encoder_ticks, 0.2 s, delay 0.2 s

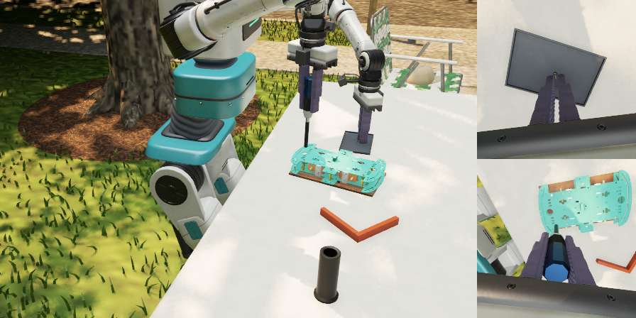R joints 117 20 -107 123 -72 69 39, 311 -40 208, 1 2 -100, 84 -55 0, 28. L joints 88 38 -116 95 -94 63 -100, 463 204 15, 0 0 -100, -38 93 0, 7. Torso joints 365. Base. Camera 441 -1195 658, -24 85 -47, 96 27 -1
3380,2278,825,3445,1224,2838,2491,28,3048,2482,727,3125,976,2763,905,7,365,0,0,2048

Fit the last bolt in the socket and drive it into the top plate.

3380,2278,826,3444,1225,2839,2490,18,3047,2482,726,3124,975,2762,905,0,365,0,0,2048
